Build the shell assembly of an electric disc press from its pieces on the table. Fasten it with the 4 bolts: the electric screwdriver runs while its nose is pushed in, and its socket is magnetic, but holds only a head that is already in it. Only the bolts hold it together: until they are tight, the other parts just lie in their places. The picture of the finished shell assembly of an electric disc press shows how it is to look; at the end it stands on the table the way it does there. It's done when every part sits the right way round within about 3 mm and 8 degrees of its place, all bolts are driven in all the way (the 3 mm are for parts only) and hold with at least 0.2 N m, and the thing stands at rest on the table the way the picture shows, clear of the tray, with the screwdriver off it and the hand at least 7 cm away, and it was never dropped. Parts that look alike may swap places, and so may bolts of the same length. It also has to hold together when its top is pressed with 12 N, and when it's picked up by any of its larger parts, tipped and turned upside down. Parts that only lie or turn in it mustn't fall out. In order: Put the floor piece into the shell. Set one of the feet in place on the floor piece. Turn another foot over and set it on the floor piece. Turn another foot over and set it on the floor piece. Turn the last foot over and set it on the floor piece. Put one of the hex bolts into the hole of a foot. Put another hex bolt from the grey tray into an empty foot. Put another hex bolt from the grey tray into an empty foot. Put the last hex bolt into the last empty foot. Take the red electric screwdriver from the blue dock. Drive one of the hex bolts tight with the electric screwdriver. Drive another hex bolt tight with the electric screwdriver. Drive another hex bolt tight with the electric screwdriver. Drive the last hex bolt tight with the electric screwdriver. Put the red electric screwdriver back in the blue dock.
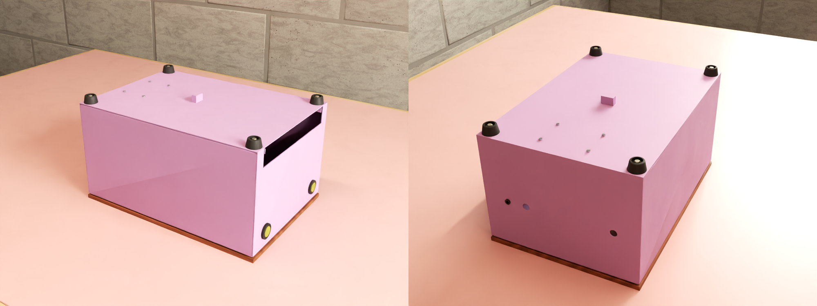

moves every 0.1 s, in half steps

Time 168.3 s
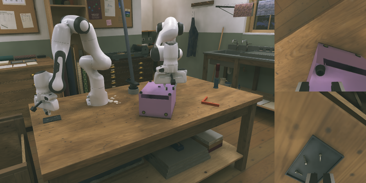C518 R345638555500600500412500547009e399495588 L549598547500600500400500499034e566508659

hold
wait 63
R500502500
R500510500
R500518500500502500500
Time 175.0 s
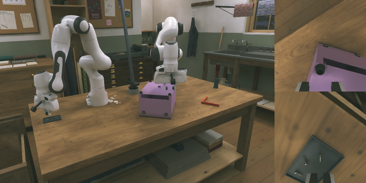C518 R345639555500600500412500547009e398495588 L549597547500600500400500499034e566507659

R500526500500504500500
R500528500
R500526500500502500500
R498516500
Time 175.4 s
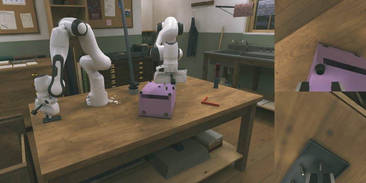C518 R345645555500600501413500549009e395499583 L549598547500600500400500499034e566507659

R500512500
R500510502
R500508500
R500504500
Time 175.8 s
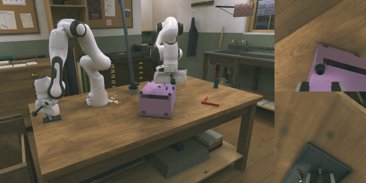C518 R345647555500600500413500549009e393500582 L549597547500600500400500499034e566507659

R500502500
hold
R500500500500500500497
hold
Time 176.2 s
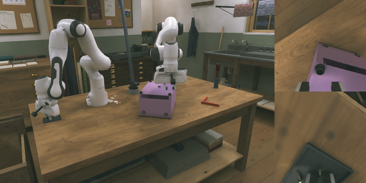C518 R345647555500600500413500549009e393500582 L549598547500600500400500499034e566507659

hold
R500500500500500500497
hold
hold
R500500500500500500504
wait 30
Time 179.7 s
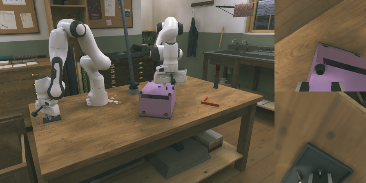C518 R345647555500600500413500549002e393500582 L549598547500600500400500499034e566507659

R500498498 L500492500
R500492498 L500482502
R504478499 L497464505498502500500
R509464498 L494450509500506500496
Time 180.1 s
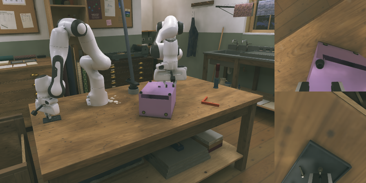C518 R346644555500600500413500549002e395499583 L549592548500600500400500500034e566506660

R516446493 L489430516500508500500
R524432491502498500500 L485414526500512500500
R537424489505490497500 L477404536500516500496
R547422487507482493500 L469406543502520500500
